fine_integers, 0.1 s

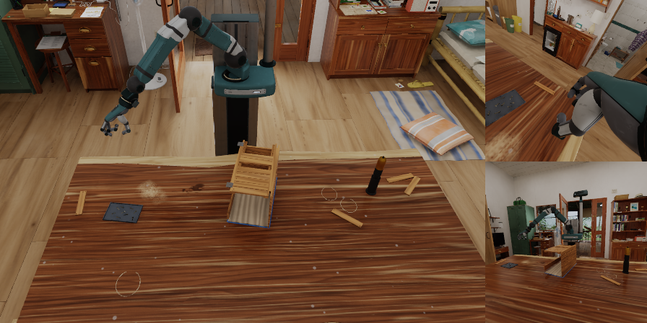R 489 -512 242, 36 7 -93, 20 -98 0, 25, tips 16 19 106, 17 74 107, 7 44 74. Base. Camera 1752 -13 1282, -72 2 -69, 2 100 1
48911,-51247,24161,-30351,-2997,-5758,2488,1644,1921,10639,1673,7433,10721,662,4384,7364,0,0,0

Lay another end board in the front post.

49270,-50849,24152,-30328,-3098,-5752,2453,1629,1960,10663,1671,7438,10715,663,4385,7376,-28,-2,1289
